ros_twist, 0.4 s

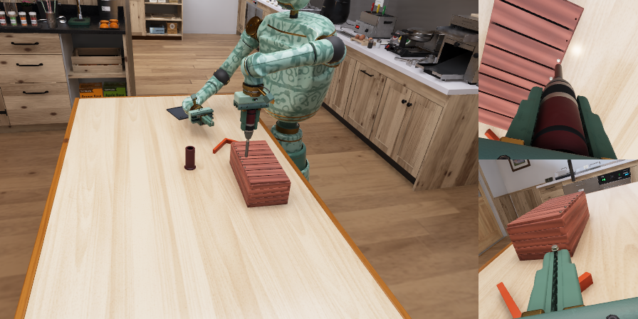R 486 -21 863, 9 100 -1, 100 -9 -4, 2. L 586 361 1034, 0 0 -100, 97 -26 0, 33. Base. Camera 1341 1231 1575, -55 -66 -51, -79 60 7

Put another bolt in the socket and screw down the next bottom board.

right_twist: {linear: {x: 0.002, y: 0.019, z: 0.002}, angular: {x: 0.00, y: -0.07, z: -0.01}}
right_gripper: {position: 0.004}
left_twist: {linear: {x: 0.000, y: 0.000, z: 0.000}, angular: {x: 0.00, y: 0.00, z: 0.00}}
left_gripper: {position: 0.000}
cmd_vel: {linear: {x: 0.000, y: 0.000}, angular: {z: 0.000}}
